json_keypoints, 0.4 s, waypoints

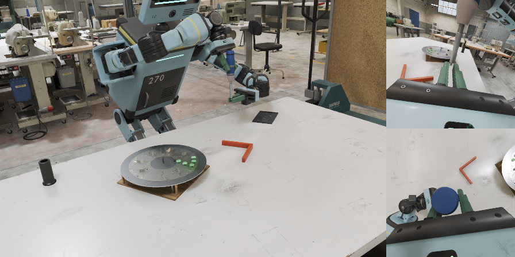R 518 49 303, 50 0 -87, 0 -100 0, 34. L 518 57 156, 0 -100 0, -100 0 -1, 11. Base. Camera 1489 -1026 645, -69 60 -39, 67 74 -6
{"right": {"points": [458.7, 48.8, 407.5, 518.5, 76.0, 303.6, 518.4, 22.0, 303.4]}, "left": {"points": [518.3, 177.2, 155.9, 502.9, 57.2, 156.2, 533.6, 57.1, 156.4]}, "base": [0.0, 0.0, 0.000]}

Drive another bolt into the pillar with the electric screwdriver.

{"right": {"points": [458.2, 41.2, 420.0, 518.4, 51.1, 316.1, 518.3, 31.1, 316.1]}, "left": {"points": [517.2, 195.8, 157.8, 501.8, 76.7, 143.3, 532.5, 76.7, 143.5]}, "base": [-0.1, 0.0, 0.000]}
